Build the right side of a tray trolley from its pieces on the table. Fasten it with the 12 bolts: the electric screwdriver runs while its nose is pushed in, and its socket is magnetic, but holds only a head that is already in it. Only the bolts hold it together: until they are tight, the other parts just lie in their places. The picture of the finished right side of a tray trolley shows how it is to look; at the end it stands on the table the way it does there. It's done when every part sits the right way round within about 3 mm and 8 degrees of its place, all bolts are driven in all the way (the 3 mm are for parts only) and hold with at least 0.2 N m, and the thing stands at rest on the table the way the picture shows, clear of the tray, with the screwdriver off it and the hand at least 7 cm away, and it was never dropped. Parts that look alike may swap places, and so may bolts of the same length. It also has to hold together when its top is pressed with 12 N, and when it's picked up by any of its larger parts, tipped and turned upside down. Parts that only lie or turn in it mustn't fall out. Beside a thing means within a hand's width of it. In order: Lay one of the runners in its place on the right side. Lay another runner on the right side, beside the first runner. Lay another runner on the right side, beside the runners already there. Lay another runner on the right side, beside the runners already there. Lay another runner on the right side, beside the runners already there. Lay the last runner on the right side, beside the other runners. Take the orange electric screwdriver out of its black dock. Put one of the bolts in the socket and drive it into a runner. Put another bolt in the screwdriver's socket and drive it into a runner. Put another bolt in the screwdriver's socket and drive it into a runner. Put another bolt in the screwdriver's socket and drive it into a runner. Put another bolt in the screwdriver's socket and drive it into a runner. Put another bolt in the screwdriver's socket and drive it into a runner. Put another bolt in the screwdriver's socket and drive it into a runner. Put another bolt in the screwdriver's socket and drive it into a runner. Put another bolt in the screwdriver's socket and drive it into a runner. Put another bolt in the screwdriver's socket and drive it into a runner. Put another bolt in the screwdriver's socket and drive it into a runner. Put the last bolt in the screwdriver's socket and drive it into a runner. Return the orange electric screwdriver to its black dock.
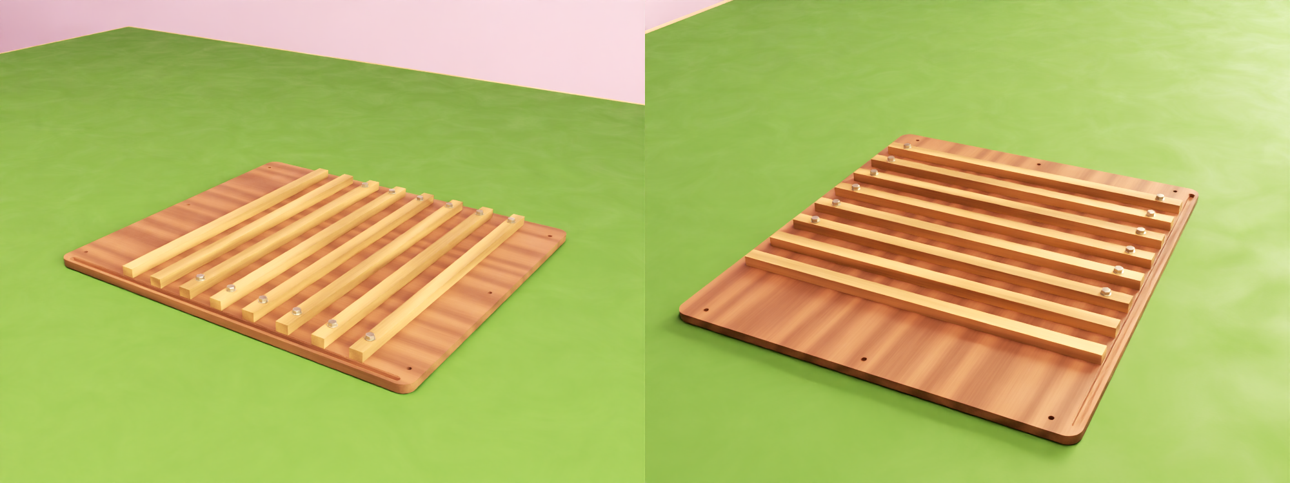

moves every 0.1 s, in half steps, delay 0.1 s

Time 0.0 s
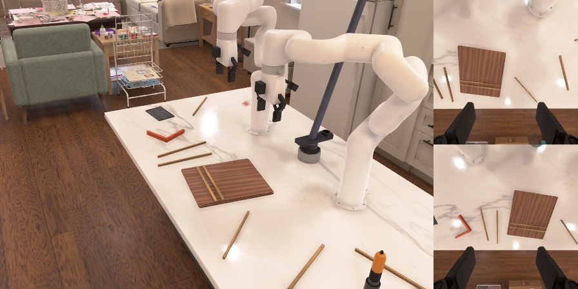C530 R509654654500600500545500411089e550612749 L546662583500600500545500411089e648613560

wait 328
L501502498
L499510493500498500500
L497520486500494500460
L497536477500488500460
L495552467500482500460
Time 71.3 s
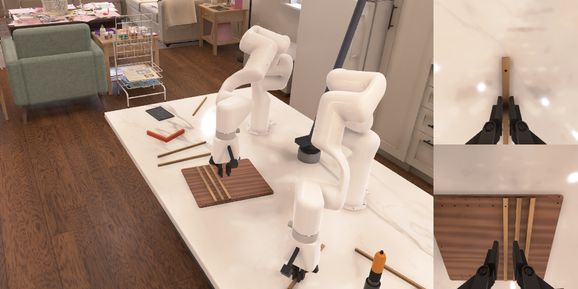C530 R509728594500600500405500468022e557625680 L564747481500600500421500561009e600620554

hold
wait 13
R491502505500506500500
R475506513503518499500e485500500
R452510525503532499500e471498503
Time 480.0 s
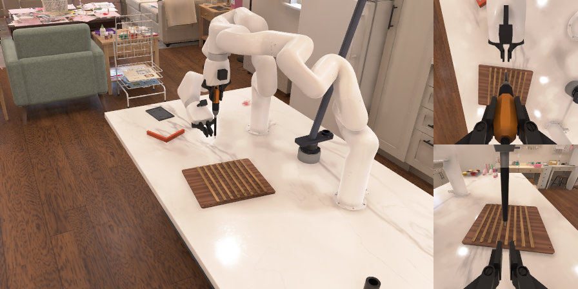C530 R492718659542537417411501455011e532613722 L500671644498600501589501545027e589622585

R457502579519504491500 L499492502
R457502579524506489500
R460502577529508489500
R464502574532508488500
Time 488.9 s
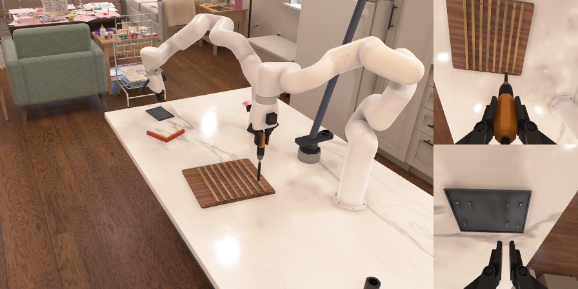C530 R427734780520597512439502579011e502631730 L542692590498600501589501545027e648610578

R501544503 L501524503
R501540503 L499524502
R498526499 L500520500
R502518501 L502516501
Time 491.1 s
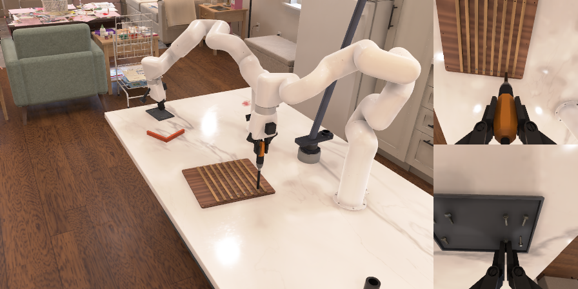C530 R427745780519597512439502579002e499635731 L543701591498600501589501545027e646610578

L504506500
L505510498
L505514498
L507514499
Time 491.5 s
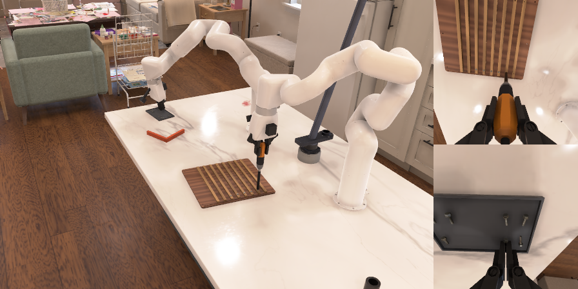C530 R427745780519597512439502579002e499635731 L543702591497600501589502545027e646610578

L506512501
hold
L504512500
hold
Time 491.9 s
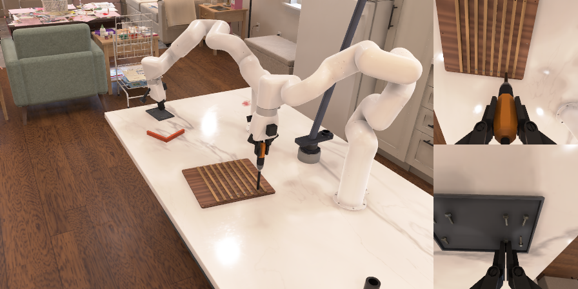C530 R427745780519597512439502579002e499635731 L543702591497600501589502545027e647610578

L504512500
L504512500
hold
hold
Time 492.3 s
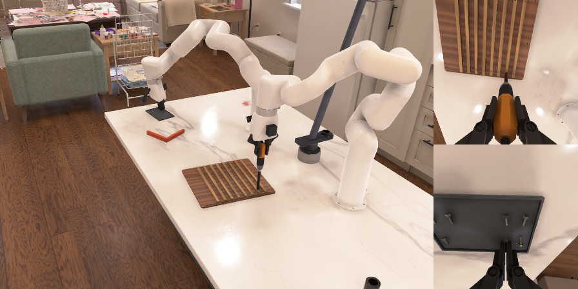C530 R427745780519597512439502579002e499635731 L543702591497600501589502545027e646610578

hold
hold
hold
hold
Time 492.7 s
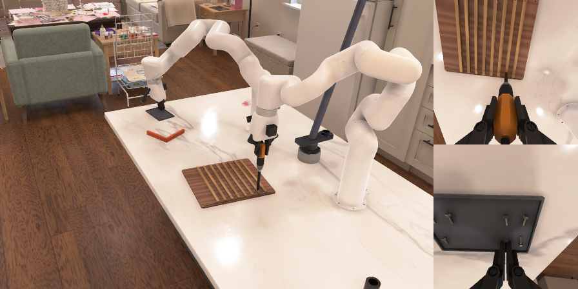C530 R427745780519597512439502579002e499635731 L543702591497600501589502545027e646610578

R502496501 L504512500
R502488501 L505516498
R499470502
R496452500500502500500 L506514501
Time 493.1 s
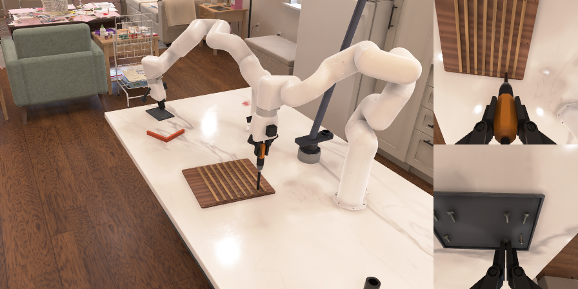C530 R428744780520597512439502579002e500634731 L543703591497600501589502545027e646610578

R496440498 L506514501
R503436493496498498500
R510440482493494497500
R519452467487490494500
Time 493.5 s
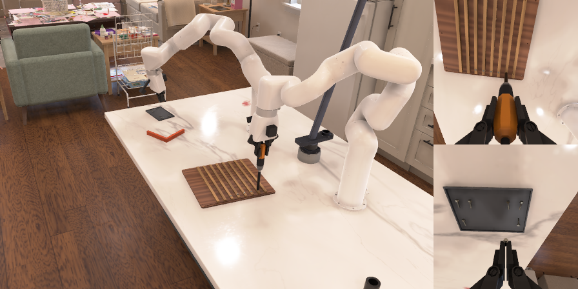C530 R428731779520597511438503579002e504630731 L543703591497600501589502545027e646610578

R527470448481484494500
R534486441475480493500
R538496438471478492500
R538496432470476494500 L506514501
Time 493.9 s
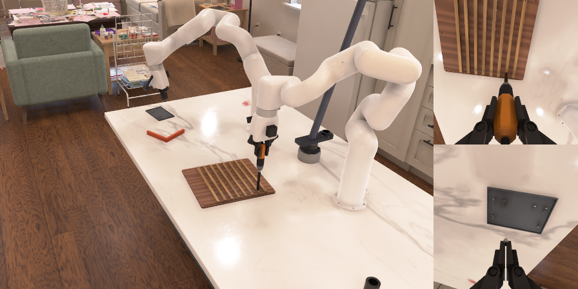C530 R435725767524597497428520566002e511623731 L543703591497600501589502545027e646610578

R535494430469476495500
R537494429469476495500 L504514500
R537496429469478495500
R537496431468478497500
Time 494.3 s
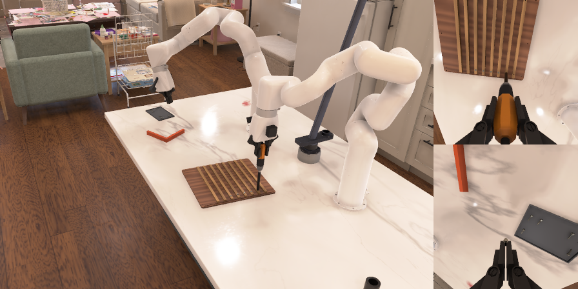C530 R442724753528594483419533549002e515621731 L543703591497600501589502545027e646610578

R539496430468478499500
R540496428467480501500
R537496429469480502500 L506512501
R539496430469480502500
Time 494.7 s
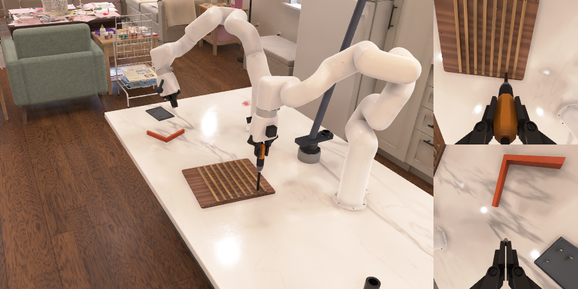C530 R451723736533588464413542524002e520618731 L543703591497600501589502545027e646610578

R540494428466480503500 L506514501
R538492433468482504500 L504514500
R538494432467482505500
R538494432466482507500
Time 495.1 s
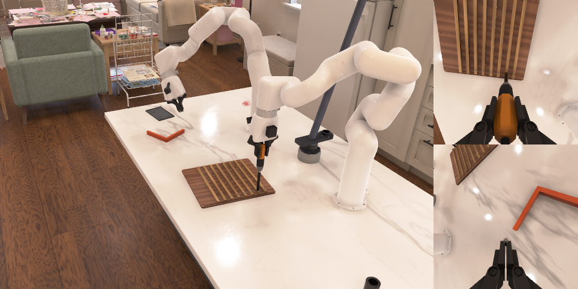C530 R460722721536578449409542500002e524616731 L543704591497600501589502545027e646610578

R538494432466482507500
R539494430466484507500
R538494427466484509500
R537494431467486510500
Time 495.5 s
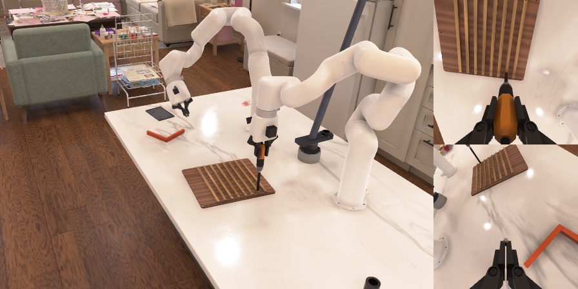C530 R467721708539568438409536481002e526615730 L543704591497600501589502545027e646610579

R535494428467486510500
R534494432467488512500
R536496433465488511500
R538496432465490511500
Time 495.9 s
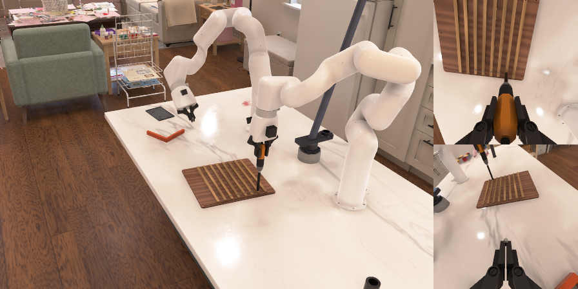C530 R474719693541554427409521465002e527614729 L543704591497600501589502545027e646610578

R537496435468490512500
R531496444473494512500
R524496454476494509500
R515496470484496506500
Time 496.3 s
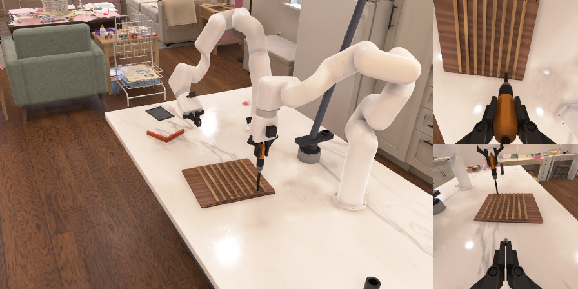C530 R482719679542541419411505456002e527614728 L543704591497600501589502545027e646610578

R507498483492498503500
hold
hold
hold
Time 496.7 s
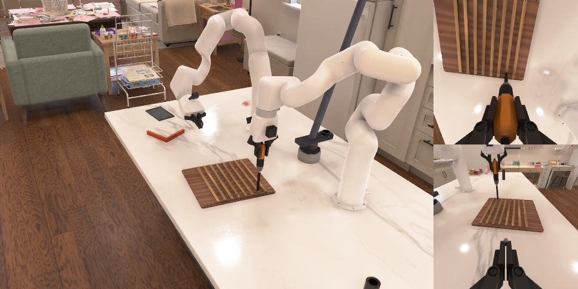C530 R483718676543537417411500454002e526615728 L543704591497600501589502545027e646610578

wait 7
R502500496 L504510500
R506500492 L502504501
R511498481 L498498499
R517500466 L496498500
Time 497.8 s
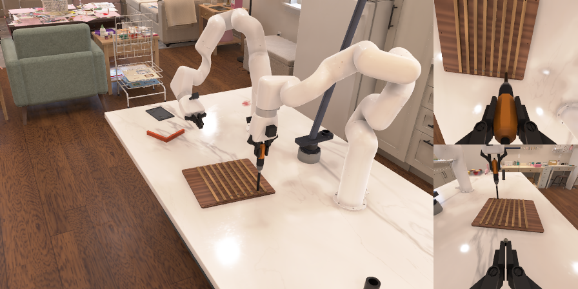C530 R484718675543537417411500454002e526615728 L543703591498600501589502545027e646610578

R526500450 L501500503499500502500
R533500438 L510500507496500509500
R536498433 L519502511494500515500
R539500425 L525504513492500518500
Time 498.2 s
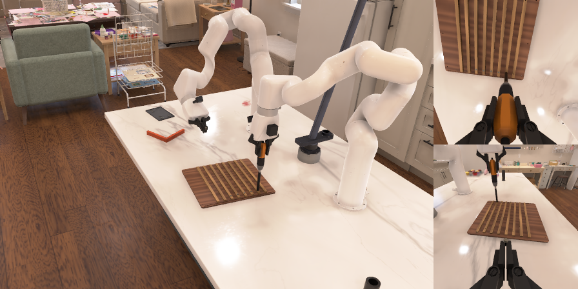C530 R491718661543537418411500454002e530613724 L545703592493600498589507545027e650611578

R531500433 L529504515490500522500
R528498445 L531506514490500522500
R517498461 L531508514490500522500
R513500475 L529510515488500523500
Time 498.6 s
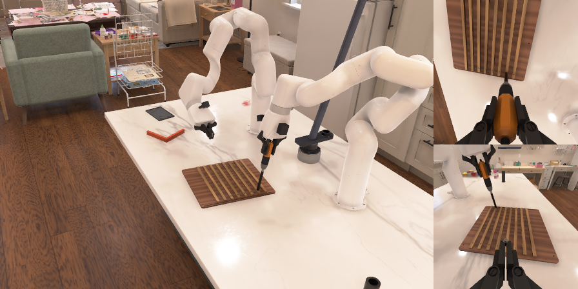C530 R496718650543537418411500454002e533612722 L551703595480598492587522544027e661615578

R509500484 L527510514489500521500
L523508512490500518500
L516506509494500515500
L507502503
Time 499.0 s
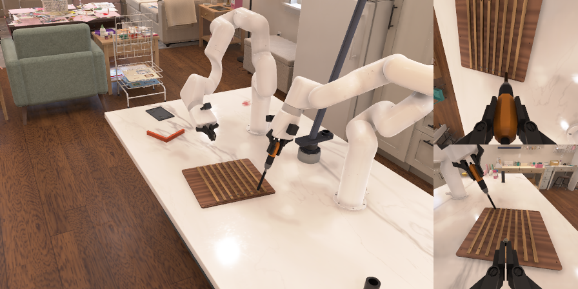C530 R498718647543537418411500454002e534612721 L556705598466593485583537542027e674622577

L500496500
R500500500 L499490502
L499482502
L497470503
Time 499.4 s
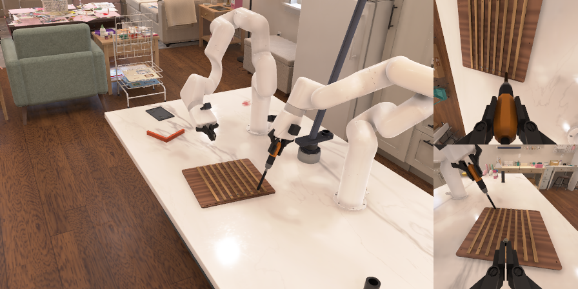C530 R498718648543537417411500454002e534612721 L557705598465592485582538542027e677624577

L491460505500500500500
L482454512502500496500
L467450521503500493500
L449448532504500491500
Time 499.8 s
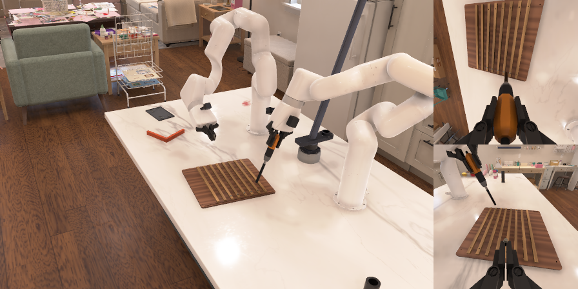C530 R498718648543537417411500454002e534612721 L554696600467593485583537542027e676624577

L438448538506500487500
L429446543506500485500
L426446544507500488500
L425444548507500488500
